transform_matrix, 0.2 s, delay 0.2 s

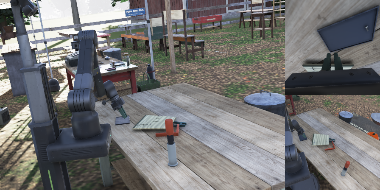R 228 436 51, 39 -9 -92, 22 97 0, 9. Base. Camera 412 -1543 740, -3 96 -27, 99 -1 -11
matrix: -0.892 0.224 0.392 0.228 0.205 0.975 -0.091 0.436 -0.403 -0.001 -0.915 0.051; gripper: 0.009
base: 0.000 0.000 0.000

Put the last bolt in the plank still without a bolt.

matrix: -0.832 -0.026 0.555 0.198 -0.020 1.000 0.017 0.468 -0.555 0.003 -0.832 0.051; gripper: 0.010
